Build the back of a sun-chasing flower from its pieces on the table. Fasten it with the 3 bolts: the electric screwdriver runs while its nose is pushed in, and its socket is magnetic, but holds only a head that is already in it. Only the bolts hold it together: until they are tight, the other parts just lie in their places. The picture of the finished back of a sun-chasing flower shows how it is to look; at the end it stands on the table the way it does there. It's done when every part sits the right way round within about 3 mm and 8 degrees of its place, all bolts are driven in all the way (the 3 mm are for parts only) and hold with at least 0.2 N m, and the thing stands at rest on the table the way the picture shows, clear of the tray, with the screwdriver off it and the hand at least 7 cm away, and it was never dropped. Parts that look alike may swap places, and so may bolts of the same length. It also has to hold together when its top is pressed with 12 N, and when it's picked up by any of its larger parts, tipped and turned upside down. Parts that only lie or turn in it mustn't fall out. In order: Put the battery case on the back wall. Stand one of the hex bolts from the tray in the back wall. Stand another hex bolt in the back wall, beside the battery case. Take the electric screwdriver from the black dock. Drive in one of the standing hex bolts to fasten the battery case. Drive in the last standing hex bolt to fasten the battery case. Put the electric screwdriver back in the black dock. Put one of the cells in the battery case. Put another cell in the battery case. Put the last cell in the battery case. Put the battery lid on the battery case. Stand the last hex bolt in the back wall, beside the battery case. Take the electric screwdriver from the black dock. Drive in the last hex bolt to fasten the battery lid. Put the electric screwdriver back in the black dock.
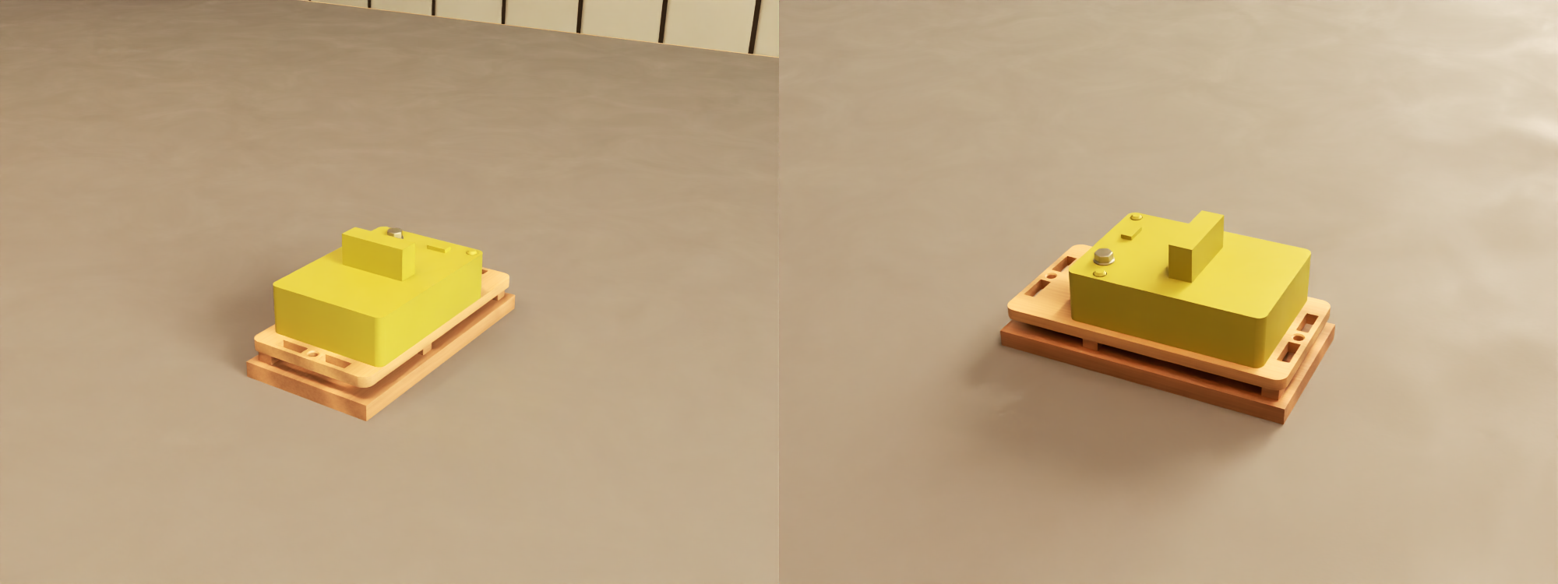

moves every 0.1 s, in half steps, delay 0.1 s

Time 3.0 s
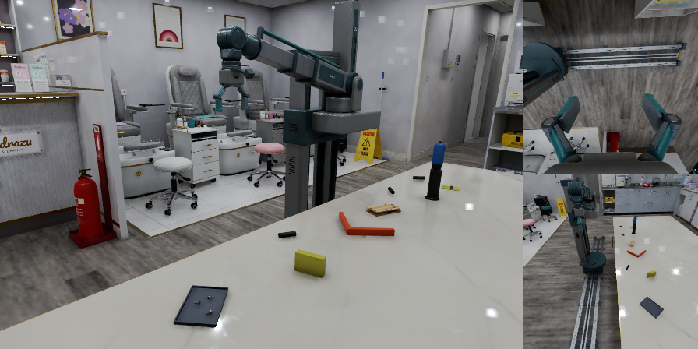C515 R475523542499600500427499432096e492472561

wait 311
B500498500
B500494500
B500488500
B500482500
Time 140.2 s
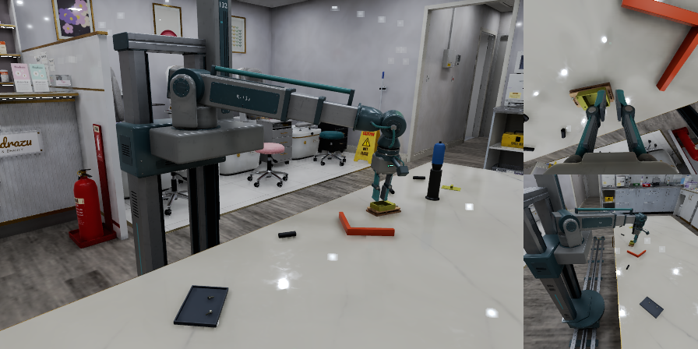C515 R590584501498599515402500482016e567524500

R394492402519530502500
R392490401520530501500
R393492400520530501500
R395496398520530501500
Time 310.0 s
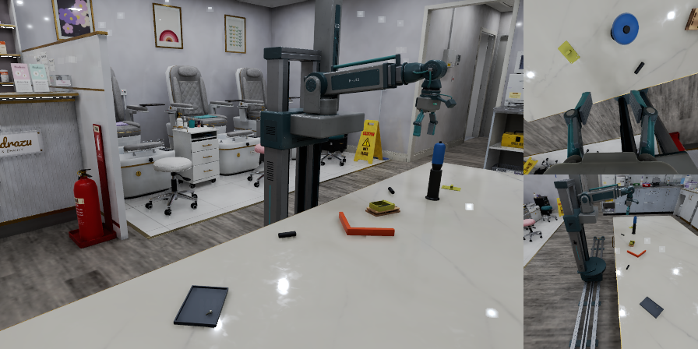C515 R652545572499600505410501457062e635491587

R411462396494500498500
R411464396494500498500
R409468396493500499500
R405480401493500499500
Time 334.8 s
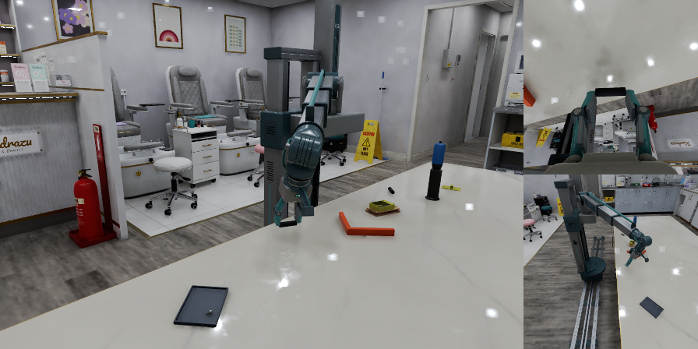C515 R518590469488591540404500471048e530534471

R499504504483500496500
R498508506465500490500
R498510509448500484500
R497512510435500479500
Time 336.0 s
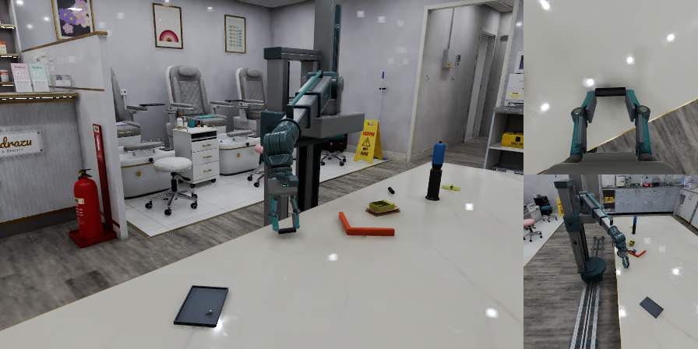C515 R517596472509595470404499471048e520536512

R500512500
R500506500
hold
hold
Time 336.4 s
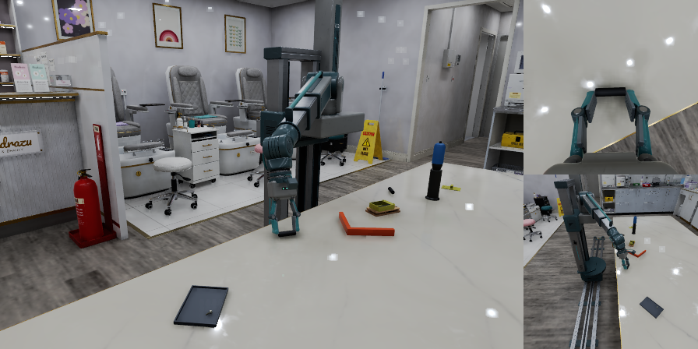C515 R517598472509594468404499471048e520539514

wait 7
R501502498
R501504498
R501506498
R500506500
R502506501
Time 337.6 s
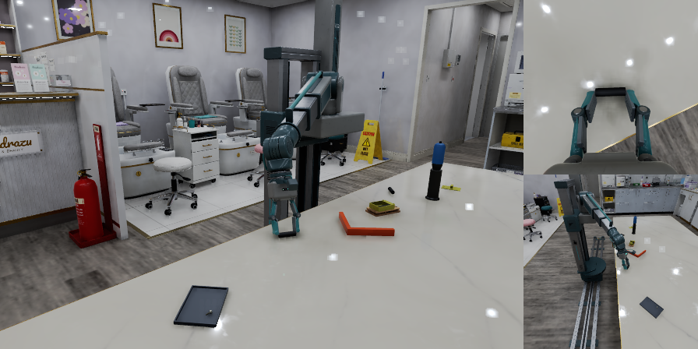C515 R517599472509594468404499471048e520539514

R500500500
hold
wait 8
R500500500500500500515
R500500500500500500514
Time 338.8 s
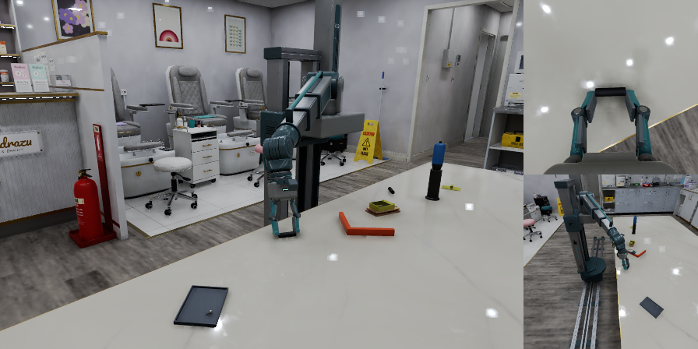C515 R517599472509594468404499471048e520539514

hold
hold
hold
hold
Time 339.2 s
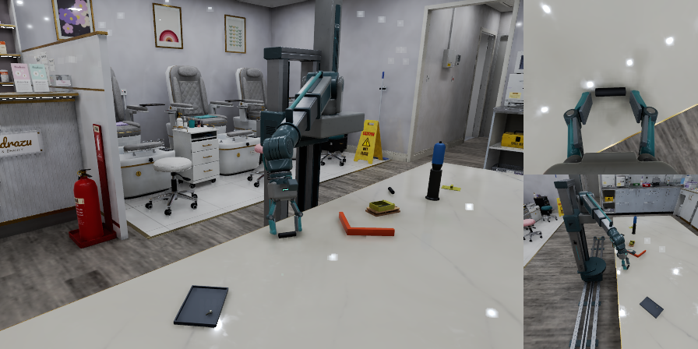C515 R517599472509594468404499471062e520539514

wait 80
R501496498504500501500
R502492494510500503500
R503488490527500508500
R504486485543500514500
R504488483558500518500
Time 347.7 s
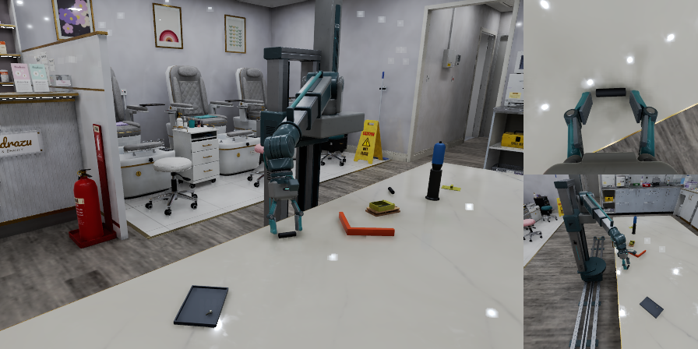C515 R517598472508596473404499471062e521538510

R504490485568500521500
R502496488561500520500
R501502493547500515500
R500506497528500510500
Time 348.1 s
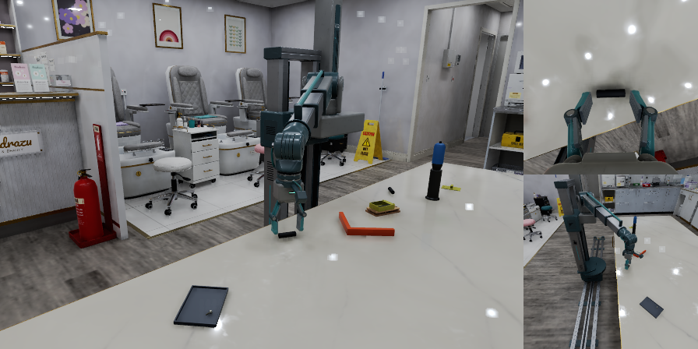C515 R518596469498600504405500470062e525535491

R500508500
R502506501506500502500
hold
hold
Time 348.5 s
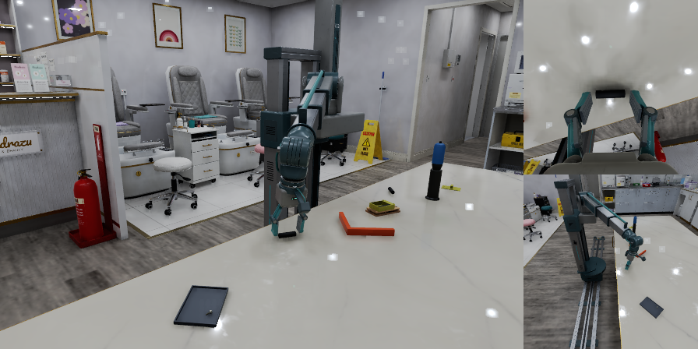C515 R518597469494599516405499470062e527537484

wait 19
R500500500500500500482
hold
hold
hold
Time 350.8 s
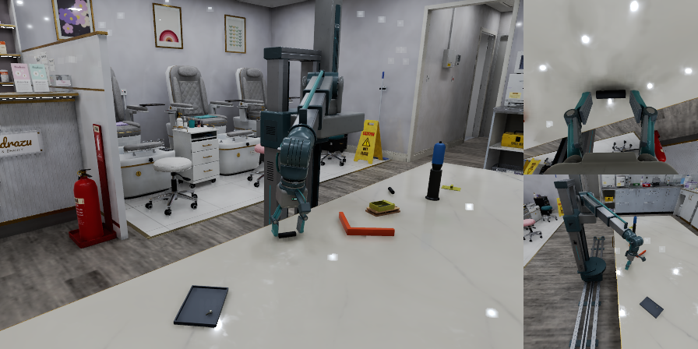C515 R518598469494598516405499470059e527537484

hold
hold
hold
R500500500500500500495
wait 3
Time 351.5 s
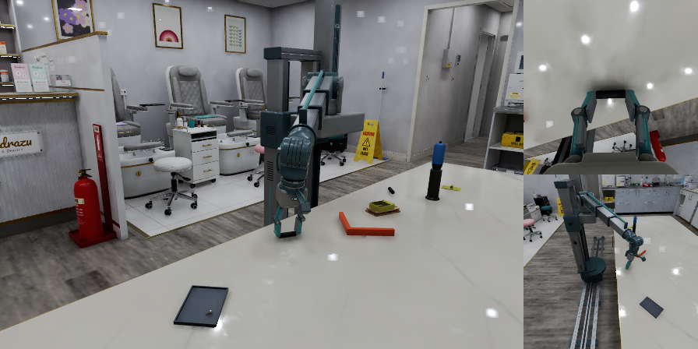C515 R518598469494598516405499470048e527537484

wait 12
R500498500
R501492498
R501482498
R501468498
R500460500
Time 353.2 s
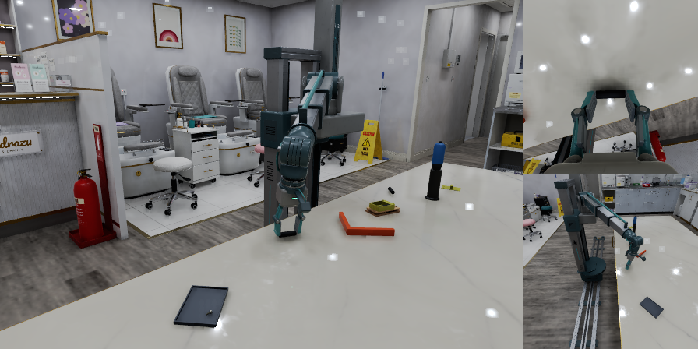C515 R518597469494598516405499470048e527536484

R500460500
R500468500
hold
hold
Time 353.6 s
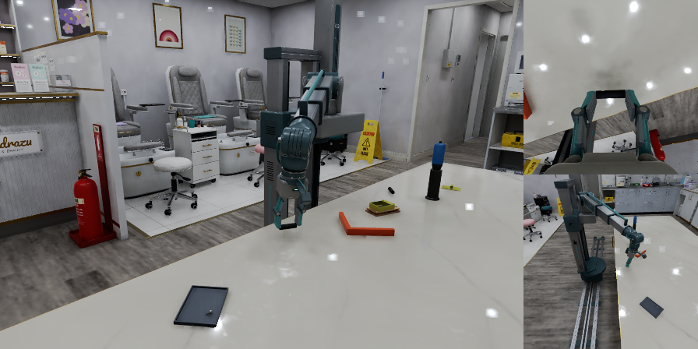C515 R518591469494599516405499470048e527531484

hold
hold
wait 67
R508500506
R518498512
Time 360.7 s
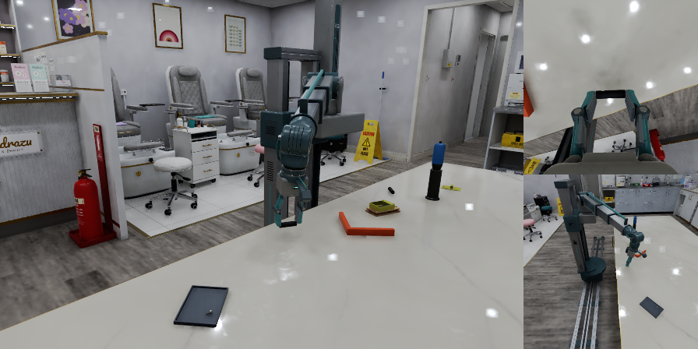C515 R518590469494598516405499470048e527530484

R540496524498498499500
R561492536496498499500
R584490552496496499500
R602490561494496498500
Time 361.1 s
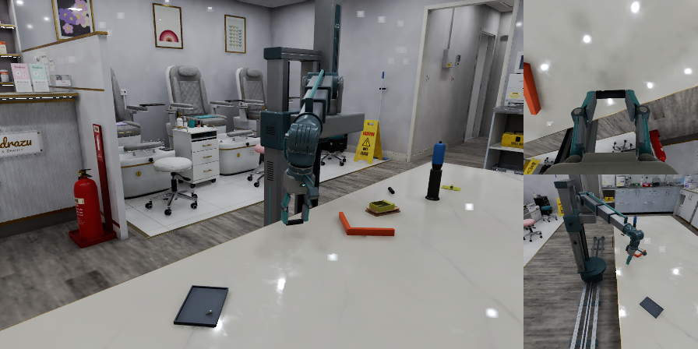C515 R526589473494599515405499469048e534529490

R613488567494496498500
R614488568494496498500
R616486569494494498500
R616486569494494495500
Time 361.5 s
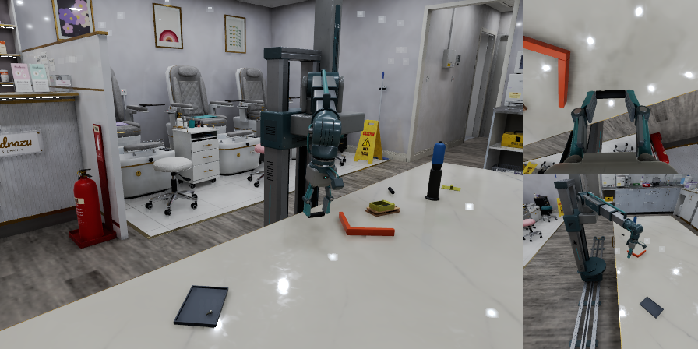C515 R542587482495599512405499467048e546527499

R618486571494494495500
R619486572494496495500
R621488573494496498500
R621490576494496498500
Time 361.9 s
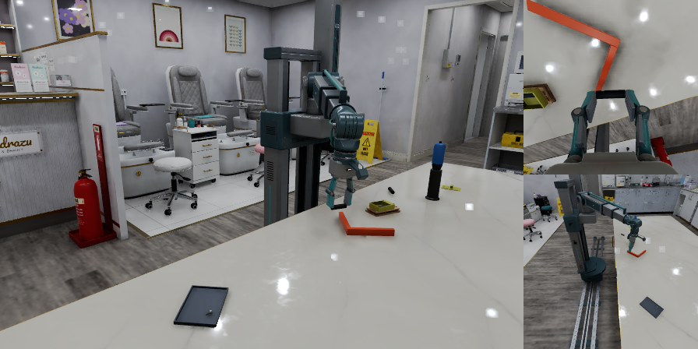C515 R563585495496600508407499464048e565524515

R621490576494494498500
R619488575494494495500
R619488572494494495500
R616492567494496495500
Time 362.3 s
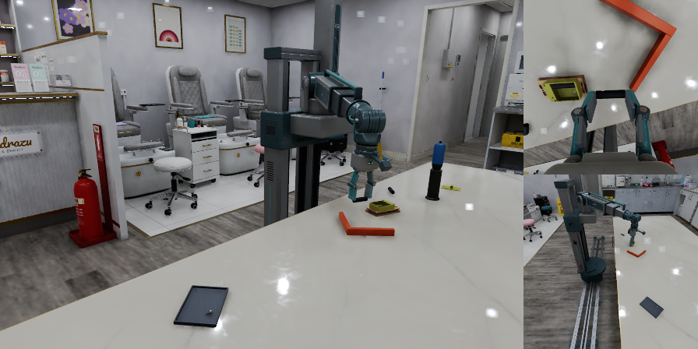C515 R582583506497600504408499462048e581523529

R600500557495496496500
R579510545
R555518531497498498500
R533522519
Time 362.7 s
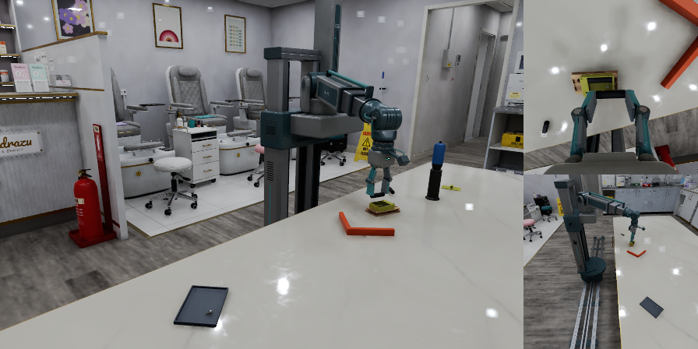C515 R595584514498600502408499460048e590522536

R517522511
R506518505
R502512501
R500508500
